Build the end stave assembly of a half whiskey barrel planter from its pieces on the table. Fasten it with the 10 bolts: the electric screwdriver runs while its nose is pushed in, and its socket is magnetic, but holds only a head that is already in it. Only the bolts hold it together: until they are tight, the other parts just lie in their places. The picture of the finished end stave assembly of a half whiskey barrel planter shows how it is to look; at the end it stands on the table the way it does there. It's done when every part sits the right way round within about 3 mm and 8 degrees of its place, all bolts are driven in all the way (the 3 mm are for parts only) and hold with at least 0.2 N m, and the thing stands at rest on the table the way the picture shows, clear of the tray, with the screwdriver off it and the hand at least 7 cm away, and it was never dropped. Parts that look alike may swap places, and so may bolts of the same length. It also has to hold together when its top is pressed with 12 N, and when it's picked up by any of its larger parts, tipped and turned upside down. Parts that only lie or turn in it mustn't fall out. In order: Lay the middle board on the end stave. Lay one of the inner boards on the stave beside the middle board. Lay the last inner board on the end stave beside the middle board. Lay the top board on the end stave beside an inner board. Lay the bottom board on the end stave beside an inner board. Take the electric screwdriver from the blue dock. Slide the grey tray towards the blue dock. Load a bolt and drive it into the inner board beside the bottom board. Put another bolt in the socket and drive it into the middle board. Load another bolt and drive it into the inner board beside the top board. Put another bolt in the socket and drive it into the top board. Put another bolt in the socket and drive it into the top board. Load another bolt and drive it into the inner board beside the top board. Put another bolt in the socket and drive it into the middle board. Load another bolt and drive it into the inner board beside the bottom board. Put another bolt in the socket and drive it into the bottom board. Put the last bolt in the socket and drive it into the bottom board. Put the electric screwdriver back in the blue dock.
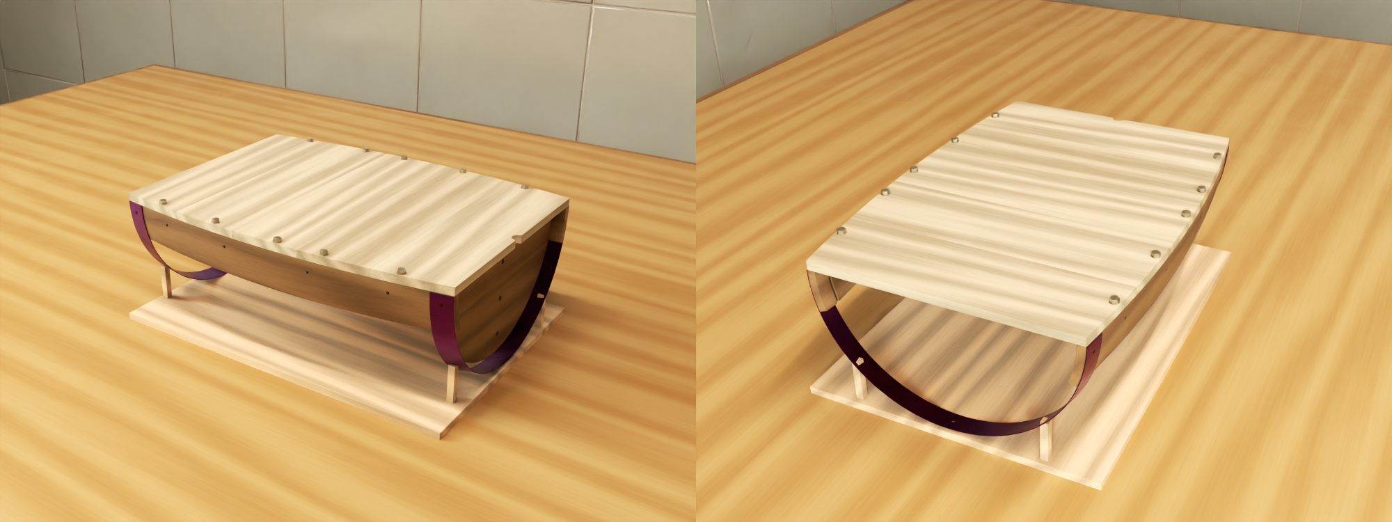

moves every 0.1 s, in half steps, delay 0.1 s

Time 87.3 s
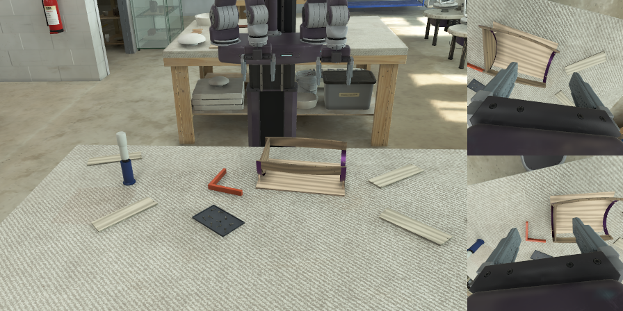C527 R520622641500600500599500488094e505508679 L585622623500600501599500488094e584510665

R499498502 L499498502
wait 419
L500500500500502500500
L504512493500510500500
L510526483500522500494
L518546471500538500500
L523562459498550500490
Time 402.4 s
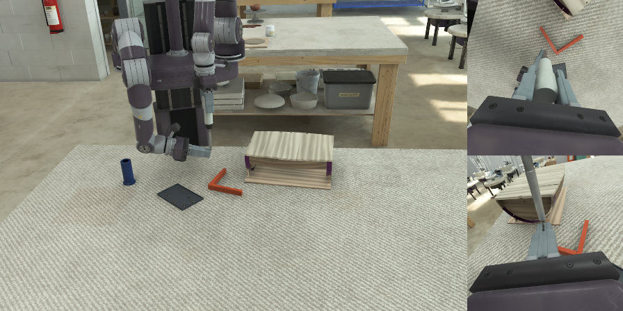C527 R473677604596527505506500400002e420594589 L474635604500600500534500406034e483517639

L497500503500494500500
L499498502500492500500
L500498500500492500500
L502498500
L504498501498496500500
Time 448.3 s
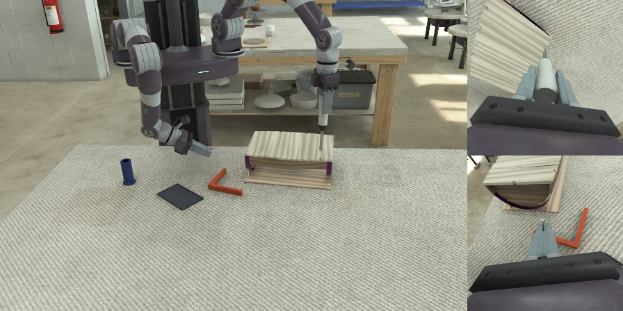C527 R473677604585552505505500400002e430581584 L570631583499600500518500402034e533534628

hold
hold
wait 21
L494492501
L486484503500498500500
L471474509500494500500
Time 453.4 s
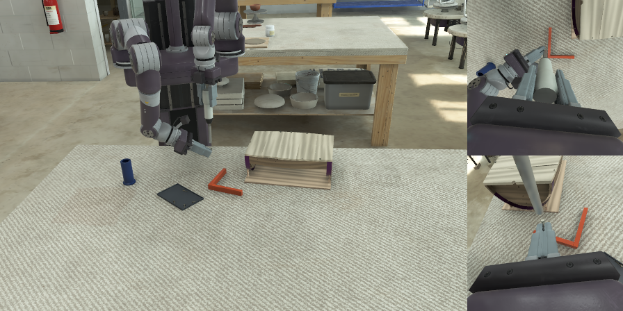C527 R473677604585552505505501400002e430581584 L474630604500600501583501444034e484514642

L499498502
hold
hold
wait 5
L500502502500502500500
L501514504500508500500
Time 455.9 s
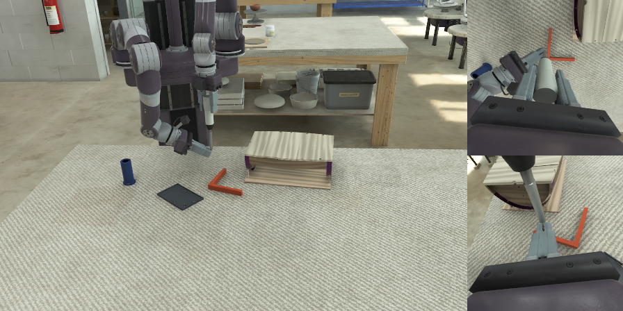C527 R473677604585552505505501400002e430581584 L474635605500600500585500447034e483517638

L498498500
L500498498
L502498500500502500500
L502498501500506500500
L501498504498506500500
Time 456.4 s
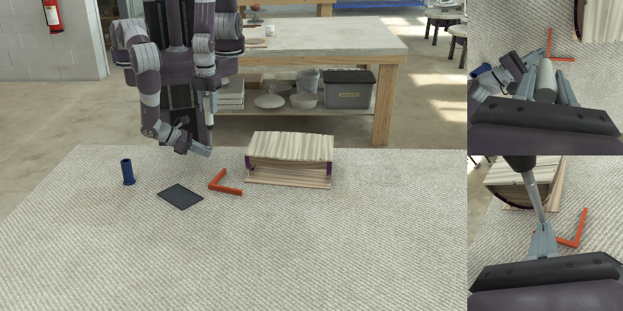C527 R473677604585552505505500400002e430581584 L474636604500600501585500447034e482518637

L499498504498504500500
hold
hold
hold
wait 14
R500498502500500500506
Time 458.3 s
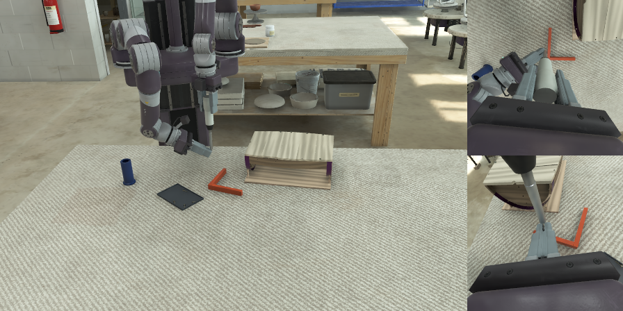C527 R473677604585552505505501400002e430581584 L474636605500600500583500444034e482517638

hold
hold
R494500501 L500490502
R486500501498498500500 L504480501500502500500
R475500498492490500500 L522470497500508500500
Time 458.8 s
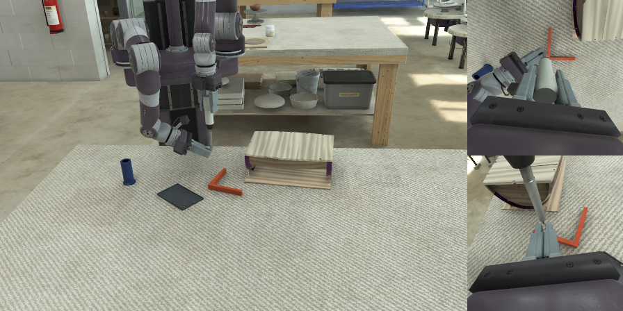C527 R472677604585552505506500400005e429581583 L475635604500600500583500444034e483517638

R464500494483478498500 L545460491500516500500
R463504491470460497500 L567456486500522500500
R468508485458444498504 L582462482500526498500
R475510481453436501504 L590470480500526498500
R480510478451434502497 L594478481500526498500
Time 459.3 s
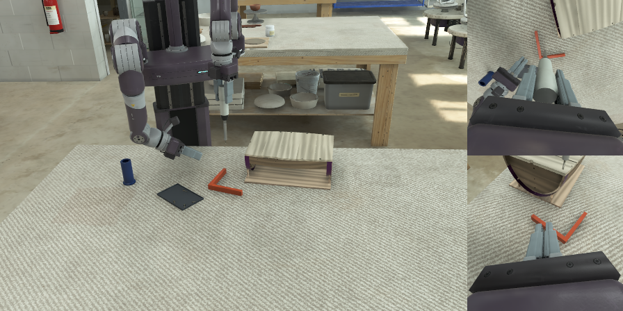C527 R463679601582554520539474412009e418580579 L491625600499600500571501430034e491512642

R485512479449432502497 L596484481500528498500
R487514479450430504500 L598488480500528498500
R487516479451430504497 L598492478499528496500
R487516481451430504500 L596498479499528496500
R489516480454430505500 L594502479500526498500
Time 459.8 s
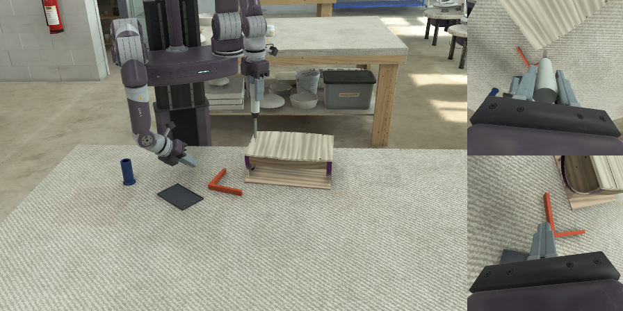C527 R458683595561570538579446472000e420574579 L517622594499600501550501413034e503513640

R489516480454428505500 L594504479498526499500
R491518480456426505500 L594510479498528499500
R491520480460426504500 L590516480500526498500
R489524480460424506500 L580522483500524498500
R490526484464426505500 L568524485498522499500
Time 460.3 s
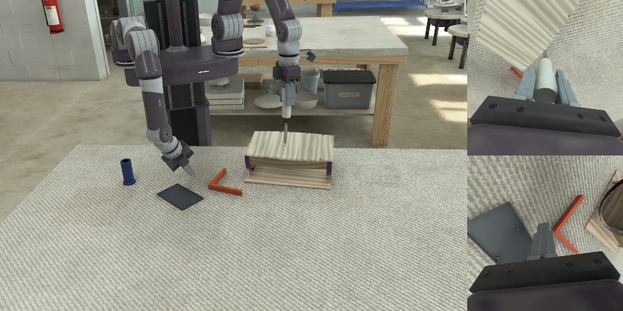C527 R455689589531587537572453551000e430571582 L543626588499600501527501404034e516520633

R491524488470438503500 L551524490498518499500
R492524492478454503500 L534522494500512498500
R495520497488472503500 L518518498500508498500
R498514500496488501500 L506512499
R499508502 L500506500
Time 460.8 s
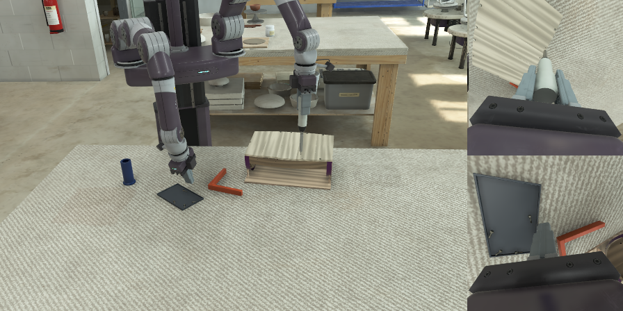C527 R454695586513595529542468585000e437573585 L554633585499600500514500401034e525528629

hold
hold
hold
hold
hold
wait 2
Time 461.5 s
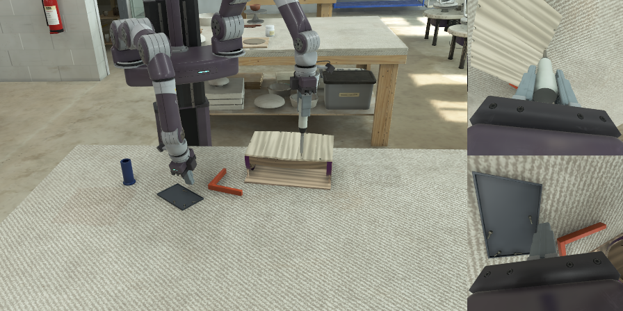C527 R454696586513595529542468585000e438574585 L554634585499600500514500401034e525529628

hold
hold
hold
hold
hold
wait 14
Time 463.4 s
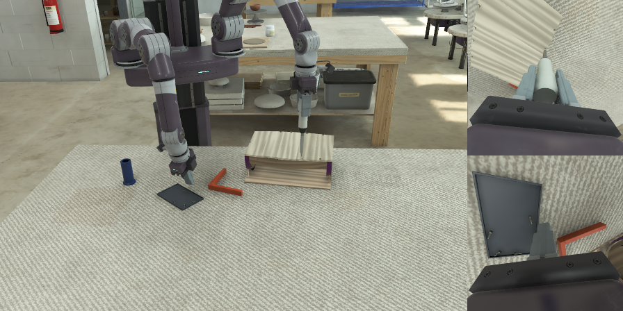C527 R454696586513595529542468585000e438574585 L554634585499600500514500401034e525529628

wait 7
R495500503 L499498502
R489504505 L503504503
R483510508 L505508503
R478516512 L500506502
R480518509 L499504502
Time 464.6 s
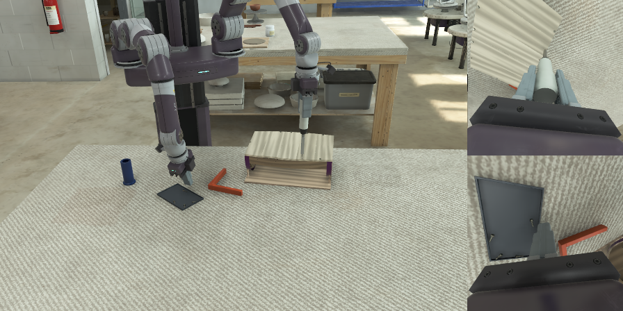C527 R452698587513595529542468585000e436575585 L555635585499600500514500401034e526530628

R485518506 L497502503
R492514502 L497500503
R496508499 L497502503
R497504497
R496502493
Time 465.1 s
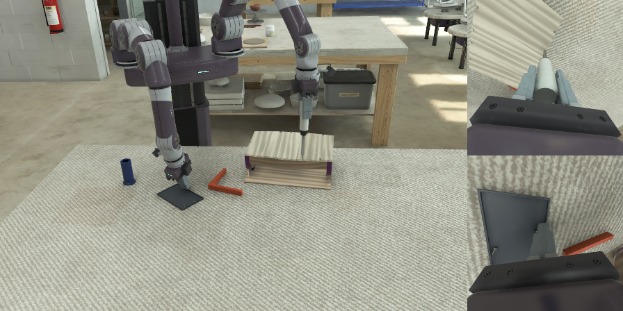C527 R449702588513595529542468585000e435580584 L555636586499600500514500401034e526531628

R494500493
R494500493
R494498493
R494498493
R494498493
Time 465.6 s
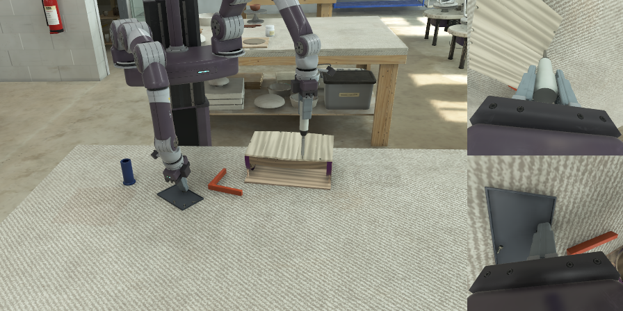C527 R448703585513595529541468585000e433580584 L555636586499600500514500401034e526531628

R494498493
R497494497
R500486500
R500480502500500492500
R500478502502498481500
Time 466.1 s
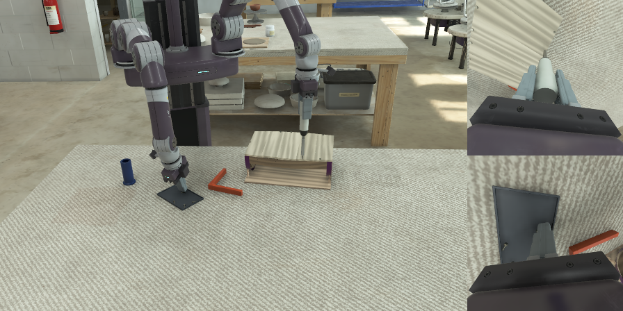C527 R447701584513595529542468585000e432579583 L555636585499600500514500401034e526531628

R500478502500496473514
R501480498498496466507
R501482496491496465500e455498482
R503484495484494467500
R505486497477488475504
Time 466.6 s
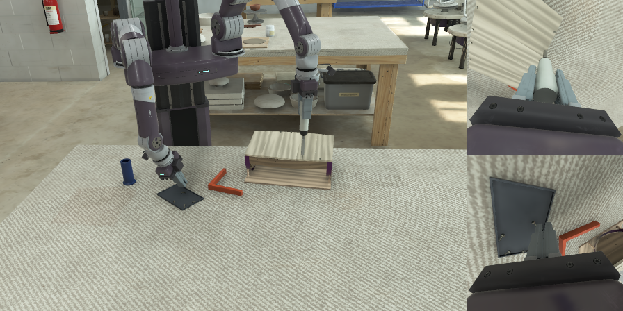C527 R448696583537589527530461587004e423576580 L555636586499600500515500401034e527531627

R503488497470478485500 L499502502
R506490499464470494500 L499502502500500500500
R508494500462464503500
R506500499466466506500
R504510499475472506500
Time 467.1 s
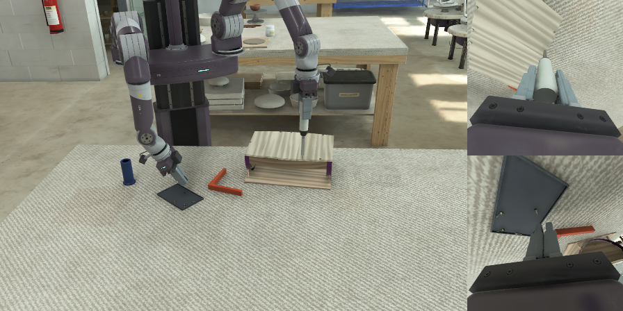C527 R450693582543590510504487599006e423572582 L555636585500600500514500401034e527531627

R502514500484482504500
R500514500492492502500
R499510502
hold
hold
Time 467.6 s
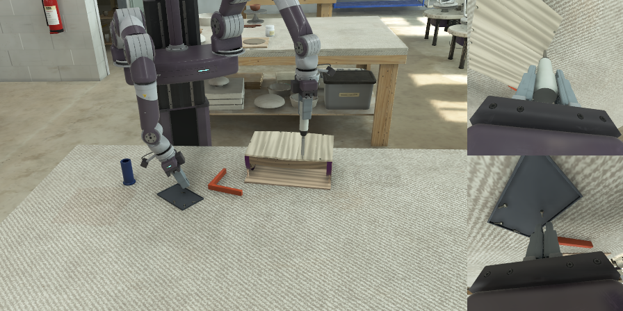C527 R451697581539592504490500599006e426575585 L555636585500600500514500401034e527531627

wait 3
L497500503
L497498503
hold
L495500505
hold
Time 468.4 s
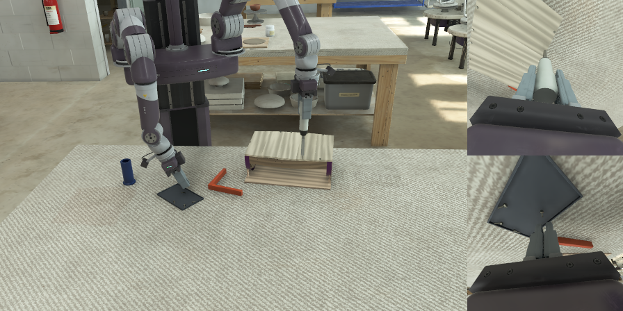C527 R451697582539592504490500599006e426575585 L555636585500600500514500401034e526530627

L495500503
hold
L499496502
L500496502
L502498500
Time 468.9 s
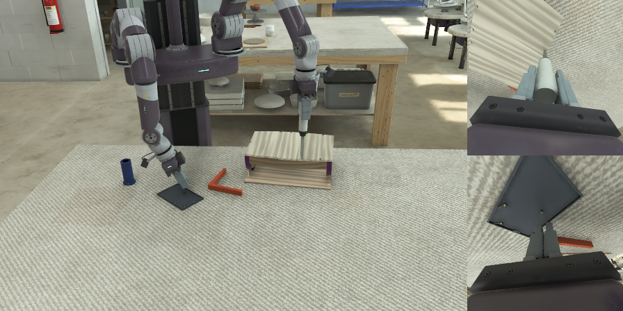C527 R451697582539592504490500599006e426574585 L554637586500600500514500401034e526530627

hold
hold
hold
hold
hold
hold
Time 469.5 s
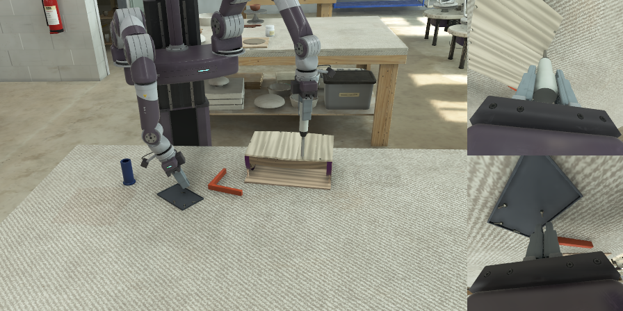C527 R451697582539592504490500599006e426574585 L555637585499600500515500401034e527531627

hold
hold
hold
hold
hold
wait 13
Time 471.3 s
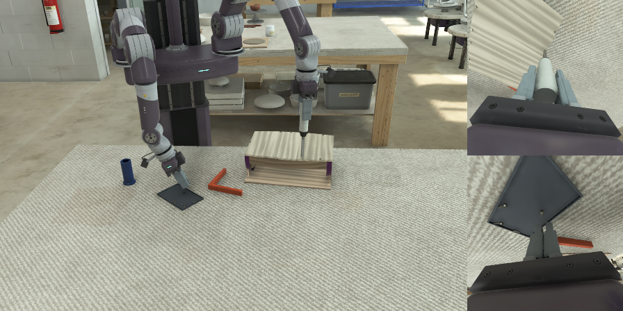C527 R451697582539592504490500599006e426574585 L555637585499600500514500401034e527531627

hold
hold
hold
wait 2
R498500500500502500500
R500504500500508500500 L499500502
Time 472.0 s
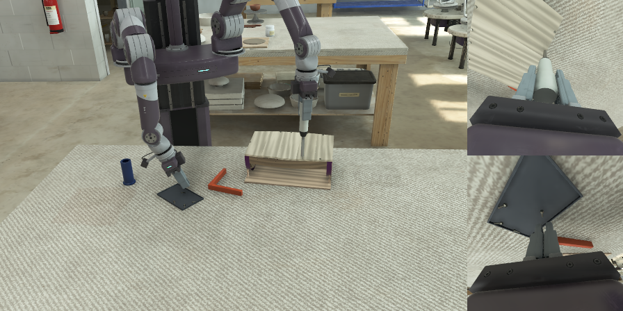C527 R451697581539592504490500600006e426574585 L555637585499600500514500401034e527531627

R500510500500516500500 L499502502
R500516498500522500500 L499506502
R499518496498520499500 L499508502
R498516500498510499500 L499508502
R499514502500504500500 L499508502
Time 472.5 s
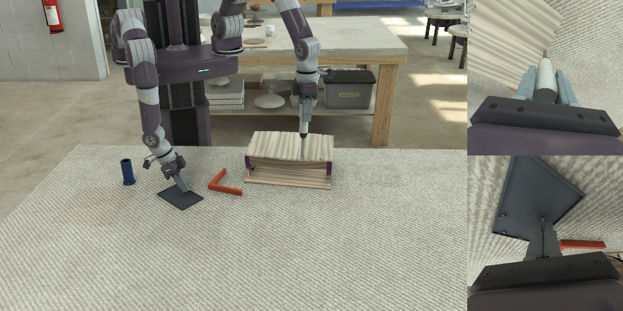C527 R451701581540592498505500600006e426578586 L555639586499600500515500401034e527532626

R500510500 L499508502
R500506500
hold
R500502502
L499506502
